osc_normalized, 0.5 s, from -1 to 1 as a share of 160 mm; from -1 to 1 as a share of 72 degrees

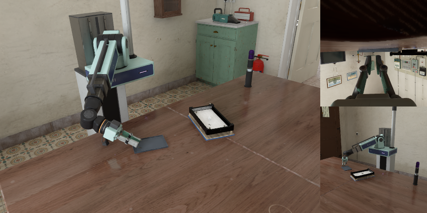R 581 -210 33, 73 55 -41, -61 79 0, 12. Base. Camera 1396 -670 658, -72 53 -44, 61 79 -5

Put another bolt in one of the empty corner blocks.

[0.015, 0.016, -0.056, 0.000, -0.001, -0.007, 0.69, 0.000, 0.000, 0.000]
